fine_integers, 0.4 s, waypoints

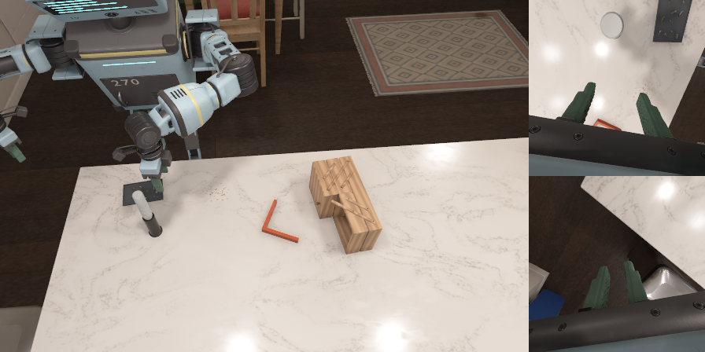R 408 -349 283, 0 0 -100, 65 76 0, 22. L 541 102 280, -1 0 -100, -99 11 0, 59. Base. Camera 1219 349 1166, -60 5 -80, 9 100 -1
40795,-34904,28332,10856,29451,-5,2234,54106,10217,28024,20879,-23412,-37,5928,0,0,0

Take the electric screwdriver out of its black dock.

40787,-34929,28288,10856,29459,8,2234,55601,1932,28026,19017,-24904,30,6228,-3,-7,0
